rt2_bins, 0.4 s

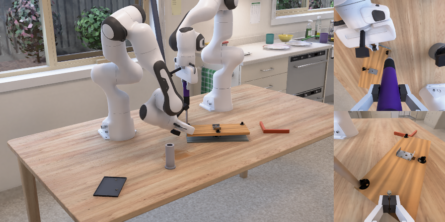R 332 -127 69, 8 88 -47, 100 -9 0, 2. L 272 -89 265, 0 -1 -100, -97 26 0, 30. Camera 1762 -1279 768, -77 55 -31, 59 81 -2

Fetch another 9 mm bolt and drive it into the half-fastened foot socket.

0 128 129 126 128 128 128 255 128 128 128 128 128 128 255
